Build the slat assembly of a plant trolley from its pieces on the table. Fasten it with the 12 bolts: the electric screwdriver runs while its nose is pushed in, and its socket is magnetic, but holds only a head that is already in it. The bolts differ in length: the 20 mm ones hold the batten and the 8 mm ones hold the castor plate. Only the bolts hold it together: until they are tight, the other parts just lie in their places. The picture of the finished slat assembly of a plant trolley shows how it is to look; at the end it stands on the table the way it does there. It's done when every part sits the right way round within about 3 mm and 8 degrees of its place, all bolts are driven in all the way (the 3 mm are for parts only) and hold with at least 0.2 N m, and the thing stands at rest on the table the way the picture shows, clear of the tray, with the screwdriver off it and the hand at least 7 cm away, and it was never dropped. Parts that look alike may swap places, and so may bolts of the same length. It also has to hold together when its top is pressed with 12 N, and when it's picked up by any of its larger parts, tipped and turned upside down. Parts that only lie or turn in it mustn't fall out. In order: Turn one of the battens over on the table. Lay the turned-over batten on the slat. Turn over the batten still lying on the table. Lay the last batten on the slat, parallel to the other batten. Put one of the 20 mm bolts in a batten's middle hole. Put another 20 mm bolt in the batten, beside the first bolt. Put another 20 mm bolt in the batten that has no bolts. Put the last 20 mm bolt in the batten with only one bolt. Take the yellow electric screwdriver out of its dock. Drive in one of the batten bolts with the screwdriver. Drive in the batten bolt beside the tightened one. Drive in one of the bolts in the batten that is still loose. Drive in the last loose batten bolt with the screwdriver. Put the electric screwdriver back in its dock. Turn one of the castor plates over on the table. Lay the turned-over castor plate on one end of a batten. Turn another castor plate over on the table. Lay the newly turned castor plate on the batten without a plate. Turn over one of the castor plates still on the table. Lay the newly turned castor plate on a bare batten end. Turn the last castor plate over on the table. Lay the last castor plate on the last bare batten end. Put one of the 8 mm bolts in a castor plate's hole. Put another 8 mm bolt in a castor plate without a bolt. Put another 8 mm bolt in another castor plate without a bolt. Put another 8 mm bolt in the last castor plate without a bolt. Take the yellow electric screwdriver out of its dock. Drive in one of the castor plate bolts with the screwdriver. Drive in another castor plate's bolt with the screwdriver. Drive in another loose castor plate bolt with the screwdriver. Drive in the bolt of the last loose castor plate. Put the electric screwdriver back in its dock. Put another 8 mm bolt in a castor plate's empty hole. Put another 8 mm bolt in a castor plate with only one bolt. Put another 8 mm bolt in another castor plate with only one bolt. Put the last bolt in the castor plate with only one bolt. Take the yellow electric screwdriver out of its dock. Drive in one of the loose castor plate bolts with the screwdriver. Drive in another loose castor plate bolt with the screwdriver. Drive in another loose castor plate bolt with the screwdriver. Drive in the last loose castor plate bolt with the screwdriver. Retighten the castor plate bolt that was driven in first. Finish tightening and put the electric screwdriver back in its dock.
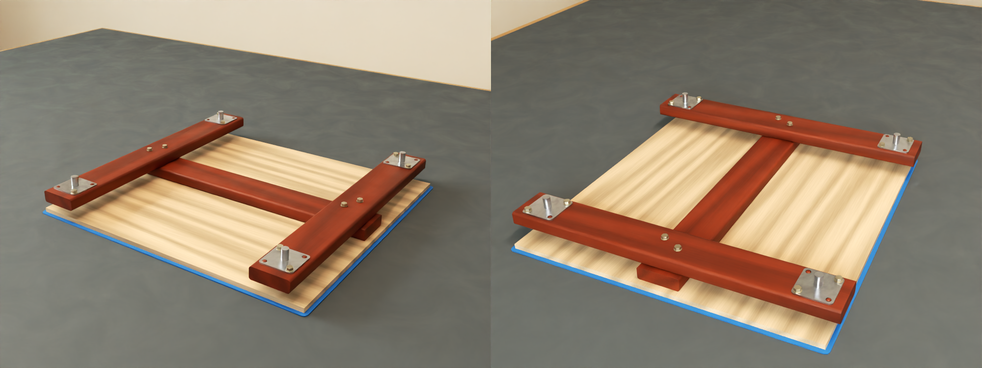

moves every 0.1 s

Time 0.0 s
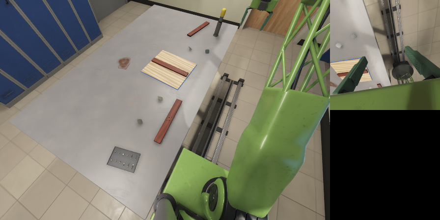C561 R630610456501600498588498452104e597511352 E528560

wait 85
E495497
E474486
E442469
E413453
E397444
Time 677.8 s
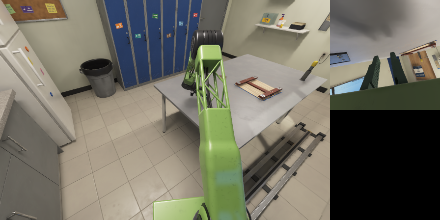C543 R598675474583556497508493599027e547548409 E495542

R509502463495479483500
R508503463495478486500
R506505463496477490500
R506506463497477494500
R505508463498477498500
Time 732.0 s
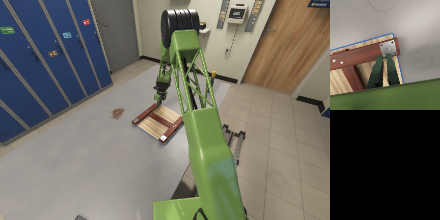C543 R488683464486598513562498579011e515529391 E495542

R500496501
R501490501
R504483502
R510478505499501500506
R522476511
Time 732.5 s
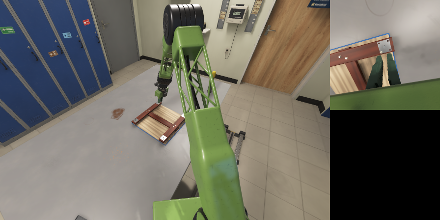C543 R491675466486598512562499578018e517525389 E495542

R533474516499502499510
R539473518499503499500
R539475519498502498507
R540476520498502498500
R540476519499503499506
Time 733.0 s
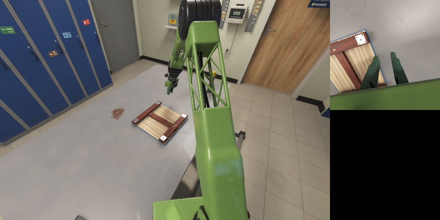C543 R513661477489599510565500576033e531521387 E495542

R540476518499503499500
R539477519499502498506
R540479520499502498500
R541479520498503498507
R542479520
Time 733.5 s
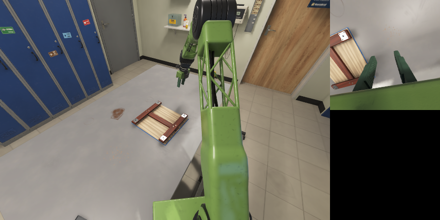C543 R535648488492599508569500572046e543521388 E495542

R542479521499502499506
R542479521499503498500
R541481521499503498507
R541482520499502498500
R542483520499503499504
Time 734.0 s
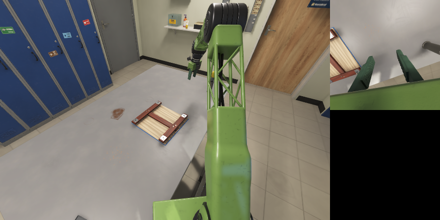C543 R559637499495600506572499569062e555525392 E495542

R543483520499503499500
R544483520499502498500
R543484520498502498500
R542484520498503498500
R542486520499503498500
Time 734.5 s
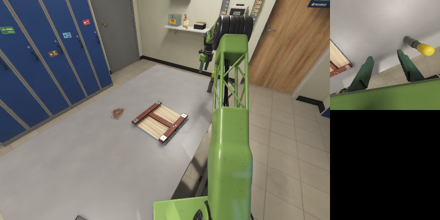C543 R583627510498600503576500565062e568534398 E495542

R542487521499503498504
R544488521499503499500
R543488520499502499497
R540488519499502498500
R533491517499502498500
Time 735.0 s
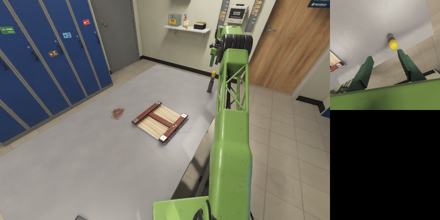C543 R606620521501600501579499562064e580552408 E495542

R525494513499502499500
R515496508
hold
R501500501
hold
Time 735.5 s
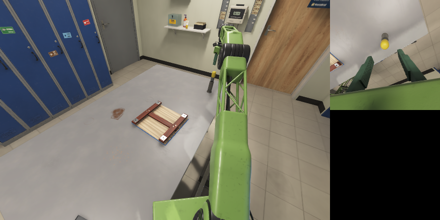C543 R611618524501600500580499561064e585563413 E495542

R500501500
hold
hold
hold
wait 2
R500501500500500500503
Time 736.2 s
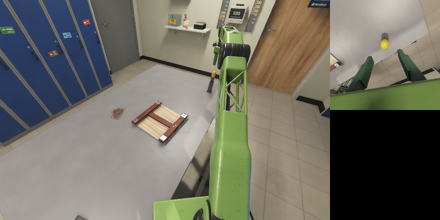C543 R611618524501600500580499561064e585563413 E495542

R500507500500500500503
R499516500500500500495
R499528501
R499537501500500500490
R499542501
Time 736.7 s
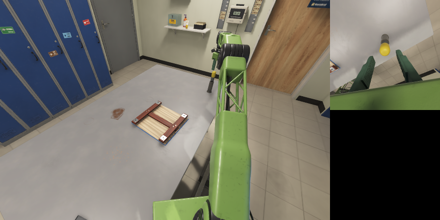C543 R611632525501600500580499561055e585563413 E495542

R498542501500500500496
R498537501
R498531501500500500495
R499524501
R500519501
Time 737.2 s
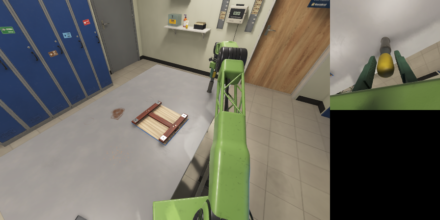C543 R610650525501600500580499561048e585568415 E495542

R501512500
R501504500
hold
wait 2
R500500500501500500474
hold
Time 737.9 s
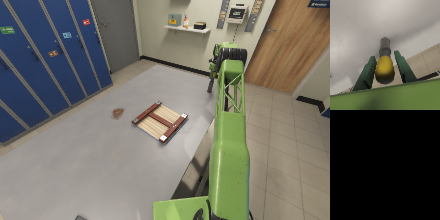C543 R610652525501600500580499561047e585568415 E495542

hold
hold
hold
hold
R500498500
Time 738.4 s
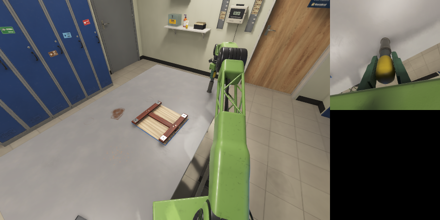C543 R610652525501600500580499561034e585568415 E495542

R500492500
R500482500
R500471500
R500463500
R500458500
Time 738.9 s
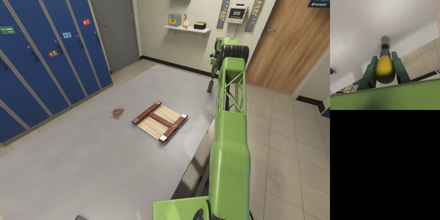C543 R610638525501600501580499561034e584565414 E495542

R501458500
R501461500
R500465499
R499474499
R500483500
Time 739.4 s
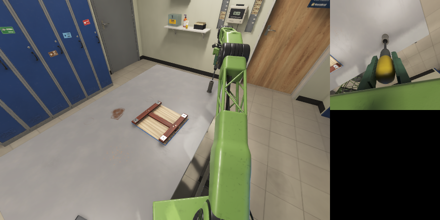C543 R610620525501600501580499561034e584562413 E495542

R500492501
hold
hold
hold
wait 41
R497499496
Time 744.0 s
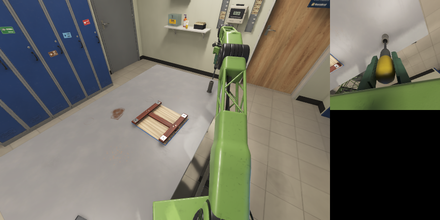C543 R610619525501600501580499561034e584563413 E495542

R492500489500499500500
R486499479500497500500
R480500471500496500500
R476501467500495500500
R474502464500494500500
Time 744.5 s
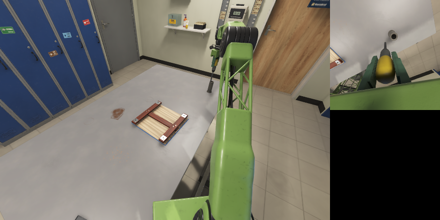C543 R602621513501600501576499565034e578541401 E495542

R473503462500494500500
R472502461500494500500
R472503461499494501500
R472504461499494501500
R473506460500494500500
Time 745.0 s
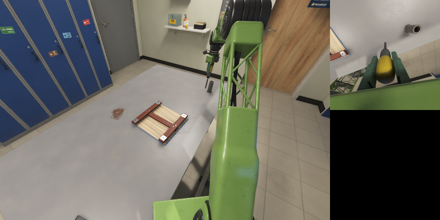C543 R588623493500600501569499573034e569519385 E495542

R471506459500495500500
R470506460499495501500
R471506461499494501500
R472506461500494500500
R471506460500494500500
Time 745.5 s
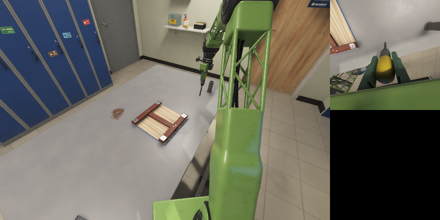C543 R570628469500600502559498581034e561505371 E495542

R472507460499494500500
R473509460499494501500
R472510460500494501500
R472509461500495500500
R471509461500494500500
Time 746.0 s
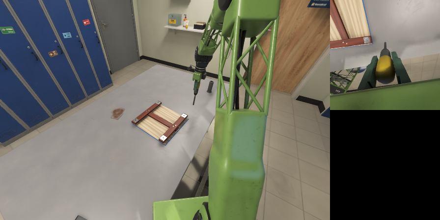C543 R555634446499600502550498587034e552496359 E495542

R473510461500494501500
R474510461499495501500
R476510464499495500500
R478509468500495500500
R484507476500497501500
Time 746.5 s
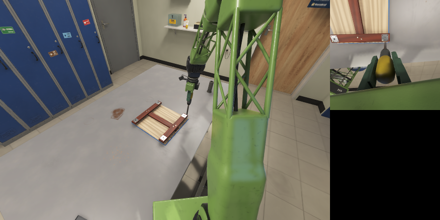C543 R541640426499600503540498591034e545490350 E495542

R490504485499498501500
R496502494499499500500
hold
hold
hold
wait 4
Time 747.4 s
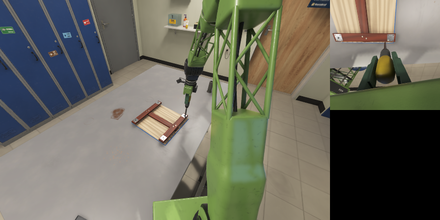C543 R538641422498600502539499592034e544490349 E495542

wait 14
R500498500500498500500
R500497501500493500500
R501497501500486500500
R502498501500479500500
R503499501500474500500
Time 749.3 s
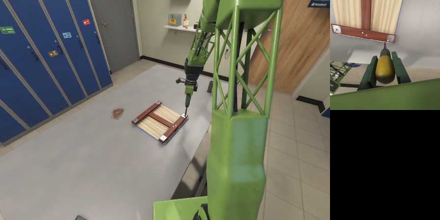C543 R539640422498600501519499598034e544489349 E495542

R503500501500472500500
R503501501500472500500
R504500501500472500500
R504500501500472500500
R503500501500473500500
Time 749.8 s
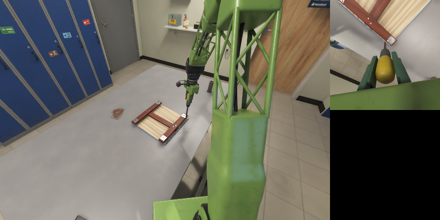C543 R541641423497600500465499594034e545490350 E495542

R502500501500477500500
R502499500500483500500
R501499500500489500500
R500499500500495500500
hold
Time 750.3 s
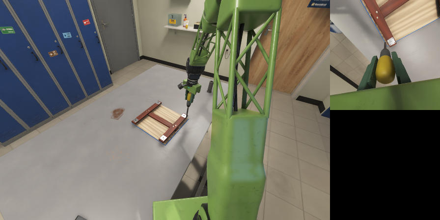C543 R542641423497600499440499580034e546491351 E495542

hold
hold
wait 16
R499499501
R495499504
R493500506
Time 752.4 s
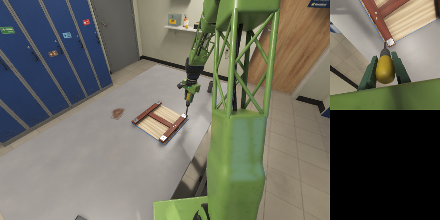C543 R541641425497600499440499580034e545491351 E495542

R494501506
R496502504
R497504502
R499504500
hold
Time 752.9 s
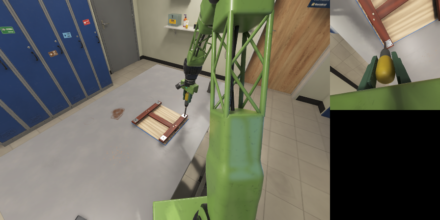C543 R539643426497600499440499580034e544492354 E495542

hold
R500500500
R500500500
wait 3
R500500500
R500501499
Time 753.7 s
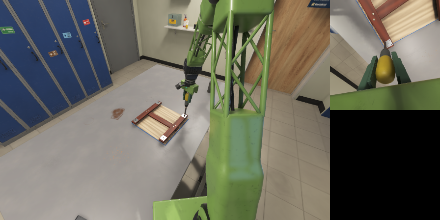C543 R539643426497600499440499580034e544492354 E495542

R500502499
hold
R500501500
hold
R500501500
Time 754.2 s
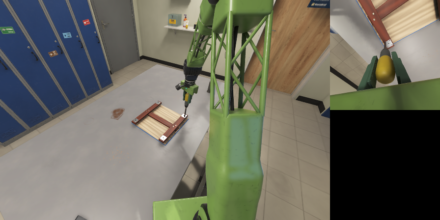C543 R539644426497600499440499580034e544493354 E495542

R500502500
hold
R500502500
hold
R500502500
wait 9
R500503500
hold
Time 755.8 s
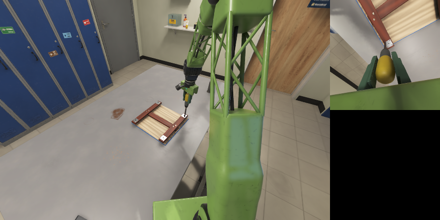C543 R539644426497600499440499580034e544493355 E495542

hold
R500502500
R500503500
hold
hold
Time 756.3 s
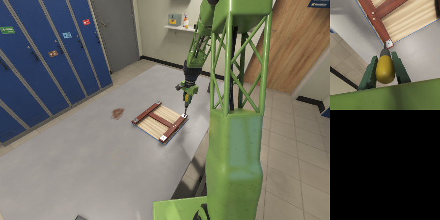C543 R539645426497600499440499580034e544493355 E495542

R500502500
R500503500
hold
R500503500
hold
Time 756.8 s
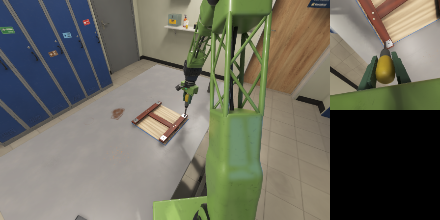C543 R539645426497600499440499580034e544493355 E495542

hold
hold
R499503500
hold
R500503500
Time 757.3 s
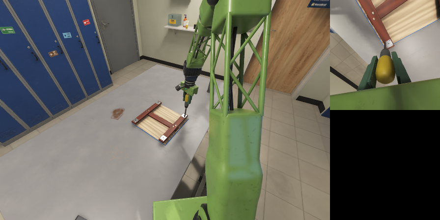C543 R539645426497600499440499580034e544493355 E495542

hold
hold
hold
R500503500
hold
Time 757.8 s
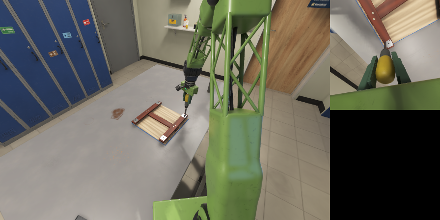C543 R539645426497600499440499580034e544493356 E495542

hold
hold
hold
hold
hold
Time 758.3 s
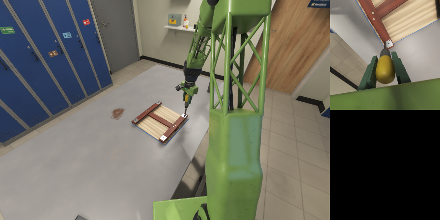C543 R539646426497600499440499580034e544493356 E495542

hold
hold
hold
hold
R500503500
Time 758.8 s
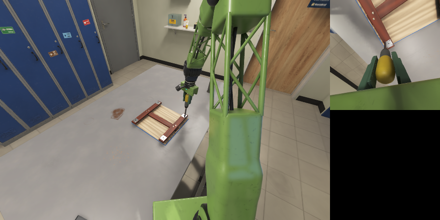C543 R539646426497600499440499580034e544494356 E495542

hold
hold
hold
hold
hold
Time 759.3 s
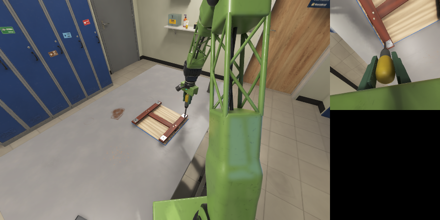C543 R539646426497600499439499579034e544494356 E495542

hold
hold
hold
hold
hold
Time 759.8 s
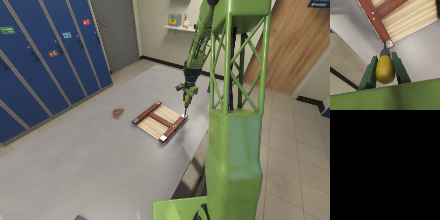C543 R539646426497600499440499580034e544494356 E495542

hold
hold
hold
hold
hold
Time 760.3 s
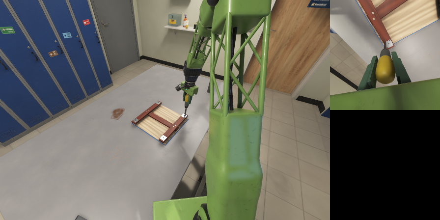C543 R539646426497600499440499580034e544494356 E495542

hold
hold
hold
hold
hold
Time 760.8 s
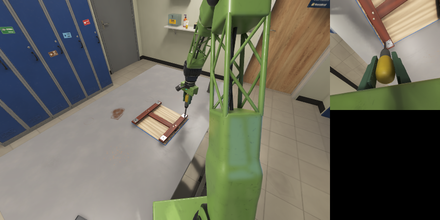C543 R539646426497600499440499580034e544494356 E495542

hold
hold
hold
hold
hold
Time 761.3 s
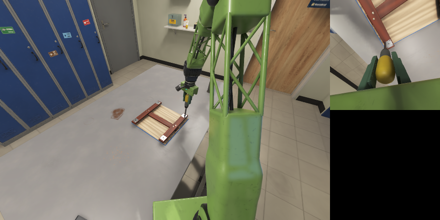C543 R539646426497600499440499580034e544494356 E495542

hold
hold
hold
hold
hold
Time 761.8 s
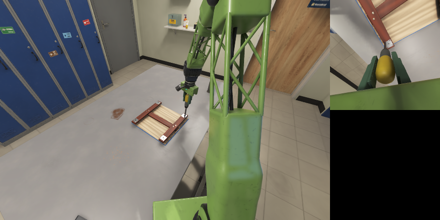C543 R539646426497600499440499580034e544494356 E495542

hold
hold
hold
hold
hold
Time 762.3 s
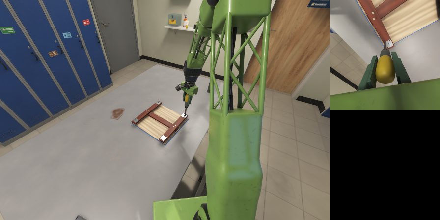C543 R539646426497600499440499580034e544494356 E495542

hold
hold
hold
hold
hold
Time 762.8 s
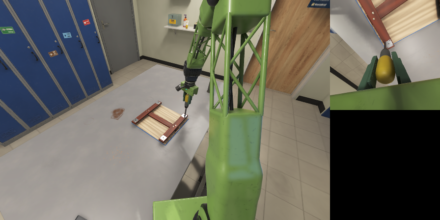C543 R539646426497600499440499580034e544494356 E495542

hold
hold
hold
hold
hold
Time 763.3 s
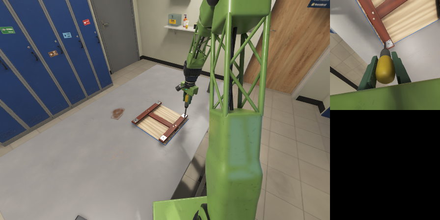C543 R539646426497600499440499580034e544494356 E495542

hold
hold
R499501500
R499498500
R500495499
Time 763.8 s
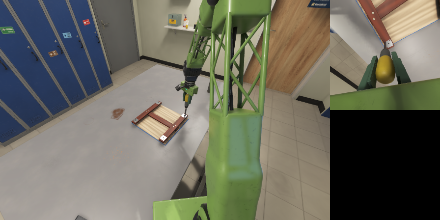C543 R539645426497600499440499580034e544493355 E495542

R500493499
R497487502
R493484506
R482487514
R469491523
